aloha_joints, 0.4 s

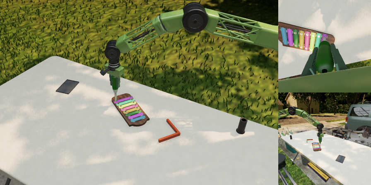R joints -5 72 49 0 59 -59, 1142 91 138, -1 0 -100, 89 -45 0, 36. Torso joints 791. Base. Camera 812 1473 1123, 11 -80 -59, -99 -14 1
[-0.085, 1.258, 0.862, -0.007, 1.029, -1.021, 0.34, 0.791, 0.000, 0.000, 0.000]

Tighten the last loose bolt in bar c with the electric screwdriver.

[-0.084, 1.261, 0.863, -0.008, 1.027, -1.021, 0.20, 0.791, 0.000, 0.000, 0.000]
